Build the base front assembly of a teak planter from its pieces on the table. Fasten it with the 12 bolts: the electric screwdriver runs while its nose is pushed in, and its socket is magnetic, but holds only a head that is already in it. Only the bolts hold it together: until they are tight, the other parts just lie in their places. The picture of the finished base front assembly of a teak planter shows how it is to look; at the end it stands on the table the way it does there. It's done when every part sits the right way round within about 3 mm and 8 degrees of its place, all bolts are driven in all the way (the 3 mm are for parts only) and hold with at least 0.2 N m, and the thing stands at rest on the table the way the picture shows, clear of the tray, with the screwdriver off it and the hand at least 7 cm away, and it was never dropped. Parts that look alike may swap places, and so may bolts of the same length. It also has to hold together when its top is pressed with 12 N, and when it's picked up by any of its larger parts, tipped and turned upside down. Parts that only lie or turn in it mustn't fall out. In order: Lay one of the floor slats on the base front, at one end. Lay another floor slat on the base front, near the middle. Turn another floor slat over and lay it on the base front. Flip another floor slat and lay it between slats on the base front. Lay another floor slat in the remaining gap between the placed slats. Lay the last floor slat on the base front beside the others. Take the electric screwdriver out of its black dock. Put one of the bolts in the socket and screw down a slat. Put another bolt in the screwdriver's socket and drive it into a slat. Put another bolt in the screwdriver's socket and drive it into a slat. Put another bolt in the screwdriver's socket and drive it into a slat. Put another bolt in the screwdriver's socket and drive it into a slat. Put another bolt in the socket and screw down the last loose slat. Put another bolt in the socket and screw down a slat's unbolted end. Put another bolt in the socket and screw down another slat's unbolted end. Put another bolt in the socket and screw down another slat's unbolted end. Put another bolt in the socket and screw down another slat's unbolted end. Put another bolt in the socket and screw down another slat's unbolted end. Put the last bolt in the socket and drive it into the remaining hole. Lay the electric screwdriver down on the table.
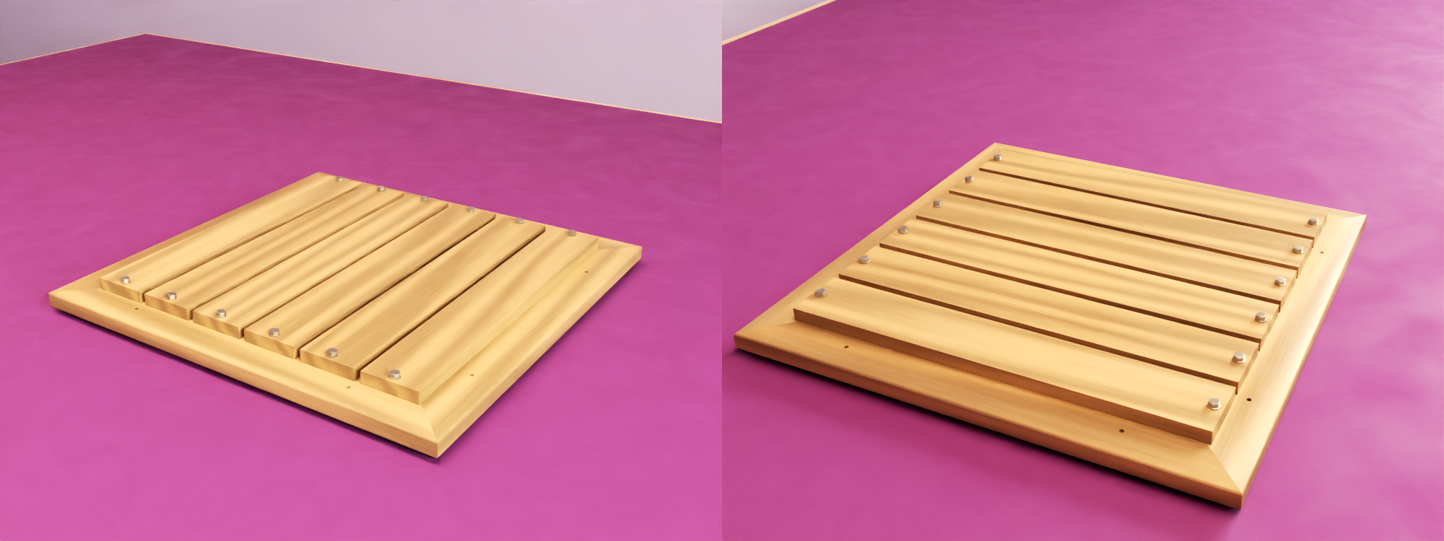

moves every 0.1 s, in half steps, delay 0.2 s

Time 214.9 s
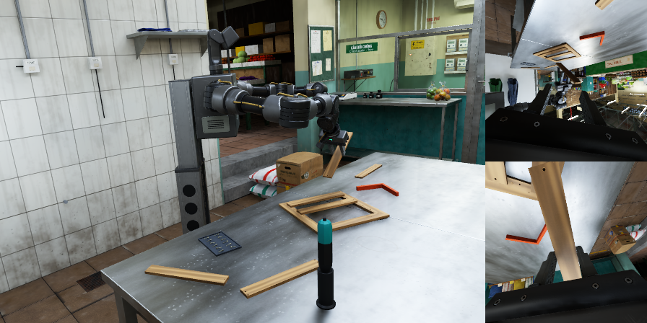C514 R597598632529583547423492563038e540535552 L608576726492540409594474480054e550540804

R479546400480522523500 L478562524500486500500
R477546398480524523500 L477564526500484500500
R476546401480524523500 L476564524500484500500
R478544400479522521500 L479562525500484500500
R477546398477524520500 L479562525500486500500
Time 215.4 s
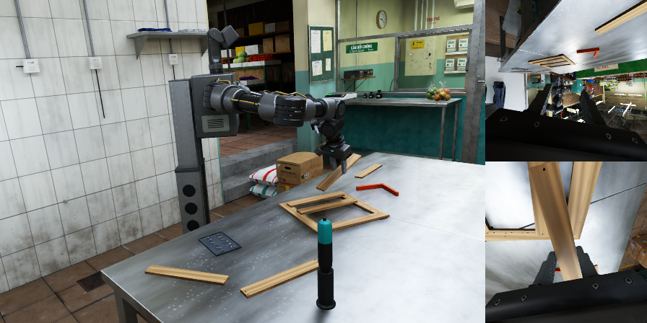C514 R592610607518595527439488579038e536533548 L602592732504540408596474492054e538552813

R478546400477524520500 L480560523500486500500
R479546404476524518500e503498501 L477560522500484500500
R480544414480520517500e508490504 L480556523500484500500
R485544431483516512500 L482550522500488500500
R490544453488512508500 L487540519499490498500
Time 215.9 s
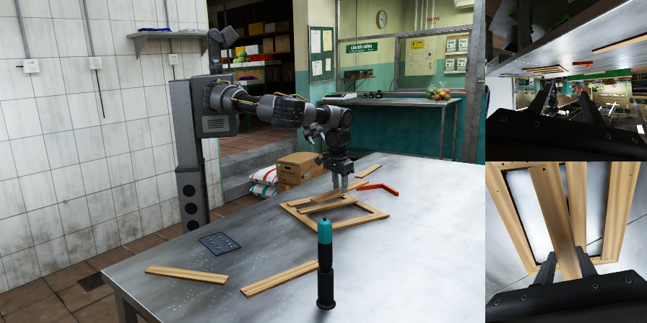C514 R586622582505600507458496591038e535533547 L597608738516540410596474505054e526562819

R494544475493506504500 L489532512
R498534492 L492520507500496500500
hold
R501504502
hold
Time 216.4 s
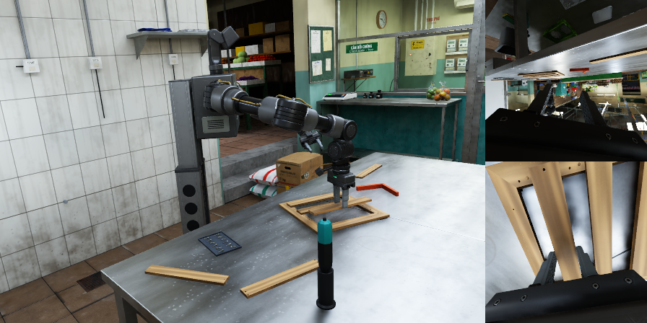C514 R585631576501600501463500593038e536537549 L594615741521540411596474510054e521565820

hold
hold
hold
L500500500
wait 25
R499502496500502500500
R496508489
R493516483500504500500e497500497
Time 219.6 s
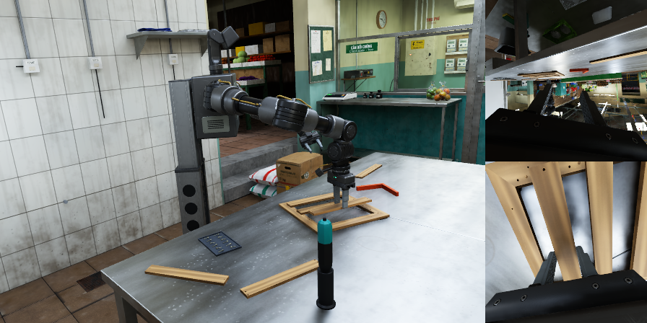C514 R585631576501600501463500593038e536537549 L594615741521540411596473510054e521565820

R493520485
R496518489
R498516494498500501500
R499512498
hold
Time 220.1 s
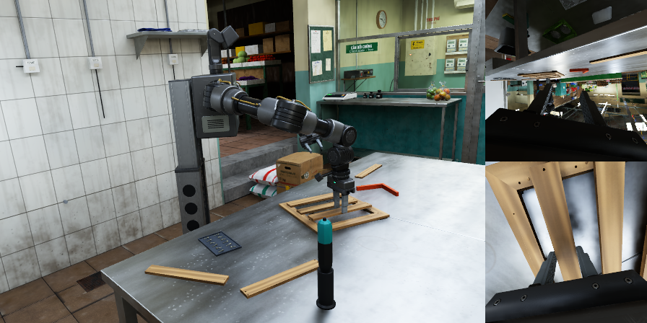C514 R584636572501600500465500594038e535538548 L594615741521540411596473510054e521564820

hold
R500500500
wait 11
R499500503
hold
hold
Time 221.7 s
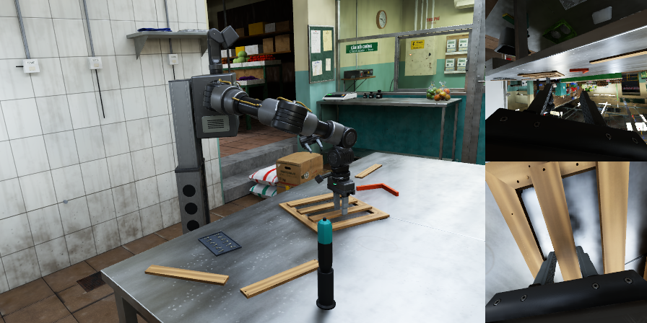C514 R584637573501600500465500594038e536539549 L594614741521540411596473510054e521564820

R498500501503500501500
hold
R500498500500500500500
R500498500
hold
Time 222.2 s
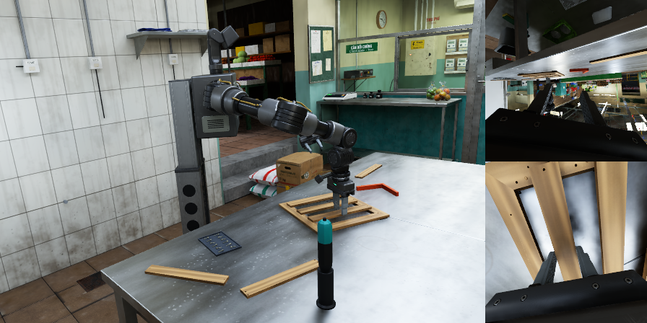C514 R584637573500600501465499594038e536539549 L594615741521540411596473510054e521564820

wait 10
R500500500
R500502500
R500504500
R500504500
hold
R498502501500500500514
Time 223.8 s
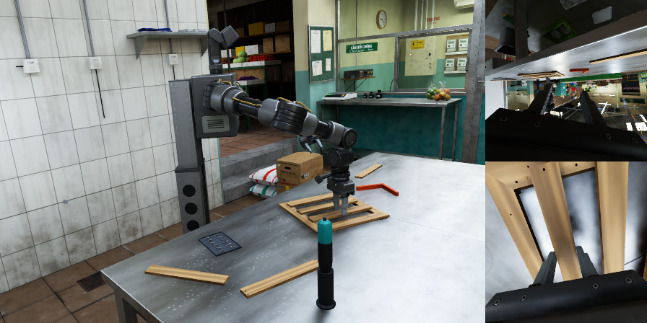C514 R584637573500600501465500594038e536539549 L594615741521540411596473510054e521564820

R498502501500500500507
hold
hold
hold
hold
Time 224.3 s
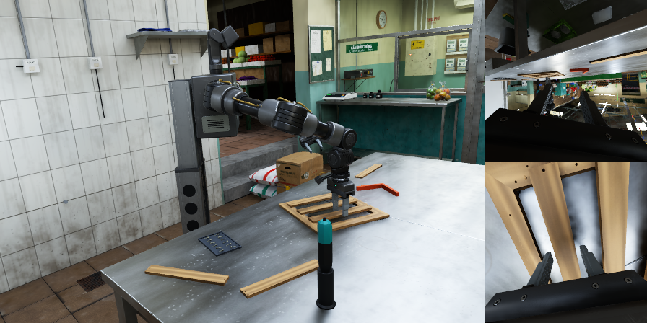C514 R584638573500600500465500594045e536540549 L594615741521540411596473510054e521564820

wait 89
R500492500
R500474500
R497458497
R493448490
R483454472500498500504
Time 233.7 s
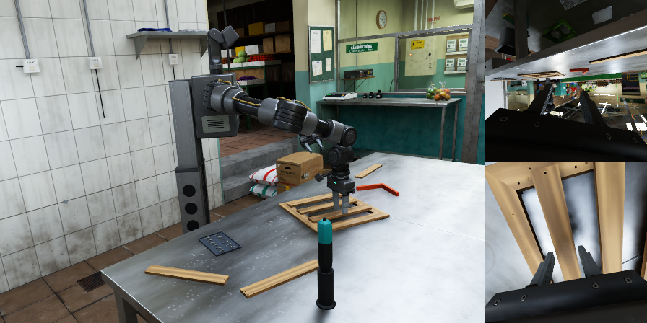C514 R583633573500600500465500594045e535537548 L594615741521540411596473510054e521564820

R469472447
R456490426500496500500
R448500412500496500500
R444504406500494500500
R441504405
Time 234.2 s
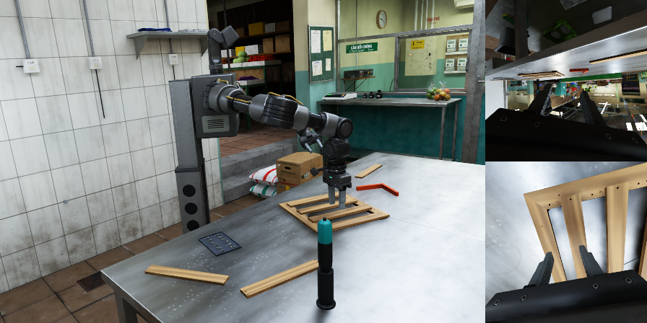C514 R577627561501600500463500593049e527533541 L594615741521540411596473510054e521564820

R443504409500496500500
R445504408500494500504e439486471
R442504407500494500503
R445504408500496500500
R442504407500496500500
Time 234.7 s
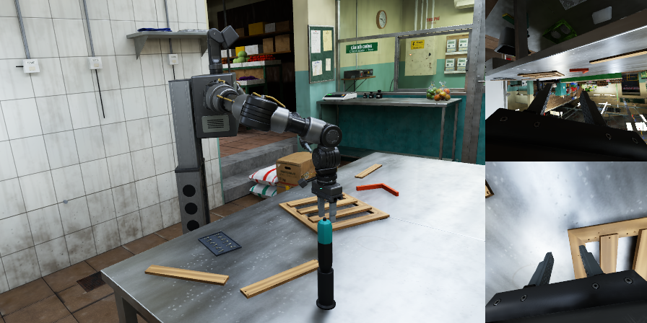C514 R561628534501600501458500591053e507530530 L594614741521540411596473510054e521564820

R446504406500496500500
R443504404500494500500
R444504406
R443504404497496499504
R441504405498496501500
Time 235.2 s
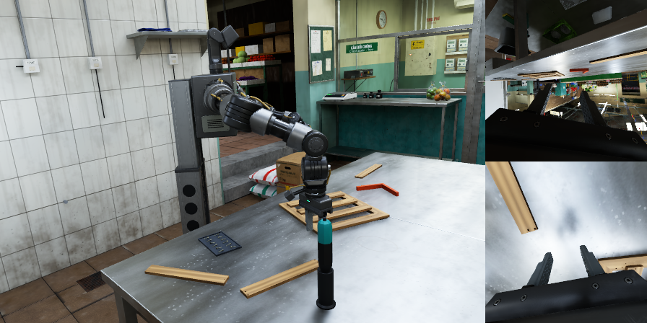C514 R548629513500600501454499589052e497530526 L594615741521540411596473510054e521564820

R443504409500494500505
R446504412
R452502420498496501500
R467502439498496501500
R480502462
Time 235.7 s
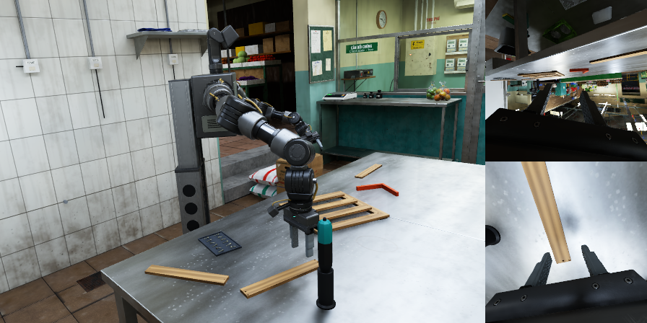C514 R532630487501600501451500587057e493532526 L594614741521540411596473510054e521564820

R491500484
hold
hold
hold
hold
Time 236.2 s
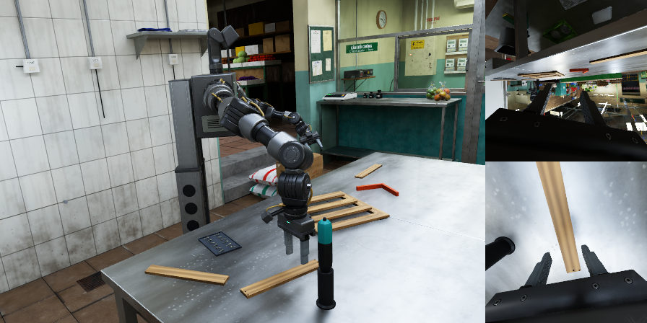C514 R529630482500600500450500586057e495533526 L594614741521540411596473510054e521564820

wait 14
R500502500500500500503
R498512501
R497524503500500500494
R497536503500500500494
R499544503
R499540503497500499497
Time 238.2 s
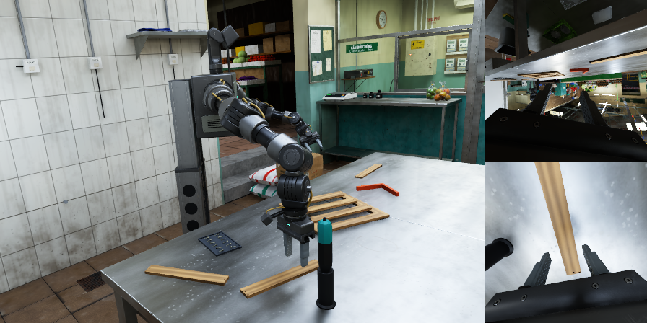C514 R529634482500600500450500586060e496535527 L594614741521540411596473510054e521564820

R499530503
R500520500e507506502
R500516500
R502510499
R500504500
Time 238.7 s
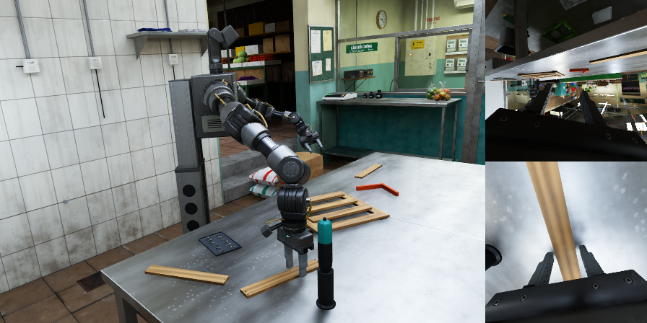C514 R529642483501600499450501586051e498539528 L594614741521540411596473510054e521564820

hold
hold
hold
hold
hold
